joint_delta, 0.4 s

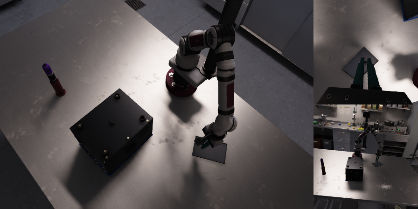R joints -61 32 109 -22 49 -107, 204 311 86, 7 -10 -99, -31 -95 7, 8. Camera 618 413 1078, -35 -33 -88, -73 68 4

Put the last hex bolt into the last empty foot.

R473474455207720696492
